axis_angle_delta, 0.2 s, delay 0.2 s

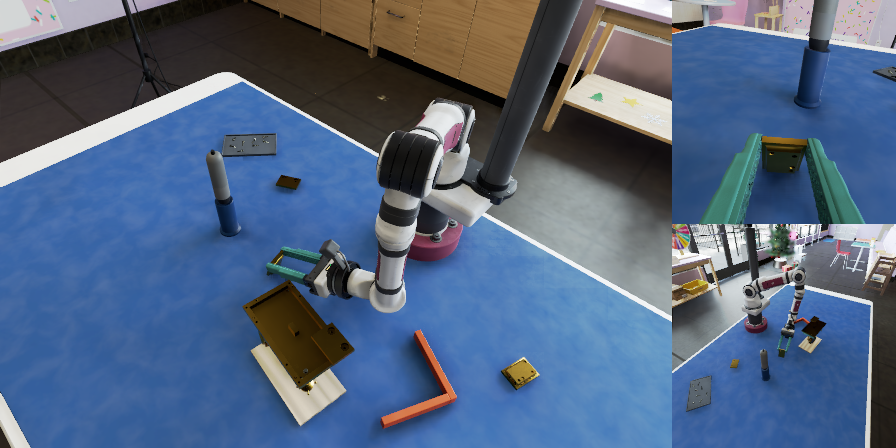R 301 -142 48, 19 -94 -29, -98 -20 1, 38. Camera 628 296 724, -51 -46 -73, -68 73 2

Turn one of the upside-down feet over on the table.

position: -0.4 1.9 -1.0; rotation: 0.98 0.18 -0.03 9.5; gripper: 3.6
